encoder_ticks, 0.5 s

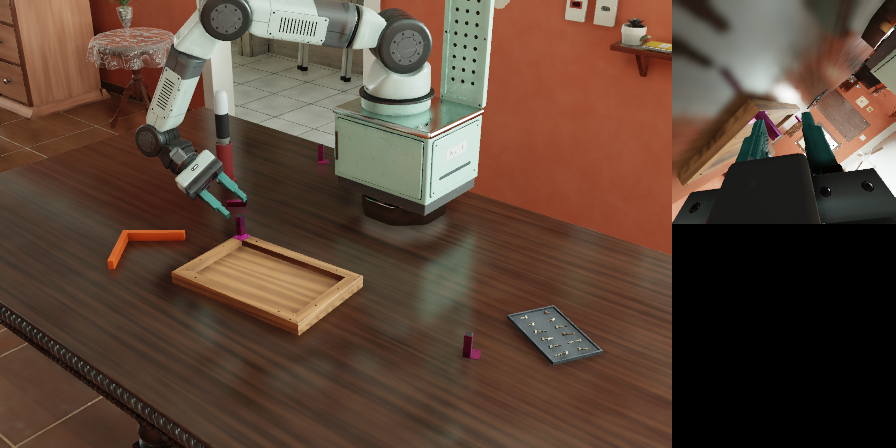R joints 36 71 -11 86 40 84 43, 340 -199 71, -16 85 -51, -85 15 51, 40. Camera 1365 983 815, -67 -58 -46, -65 76 0
2458,2857,1924,3030,2499,3001,2543,40

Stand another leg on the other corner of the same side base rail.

2420,2870,1850,3025,2504,3005,2735,40
